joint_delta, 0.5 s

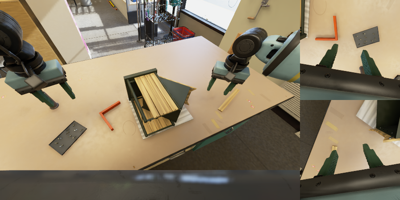R joints 115 51 -92 95 91 -89 66, 530 -302 193, 0 0 -100, 38 92 0, 60. L joints 120 63 -83 120 -82 99 -93, 419 297 269, 0 0 -100, -49 87 0, 56. Torso joints 430. Base. Head 0 52. Camera 176 0 573, 62 0 -79, 0 -100 0

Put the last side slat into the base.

R443536486369475562510496 B500500500
